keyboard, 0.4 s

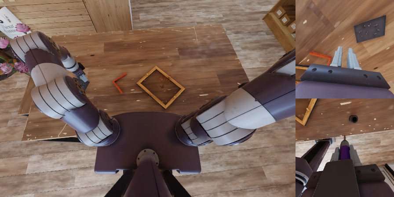R 421 537 199, 0 100 -1, 99 0 15, 31. L -429 675 419, 1 100 0, -72 0 70, 20. Base. Head 0 68. Camera 827, 0 93 37, 100 0 0

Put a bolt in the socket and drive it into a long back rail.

R> a1 x10 L> a1 B -40 97 -6.2
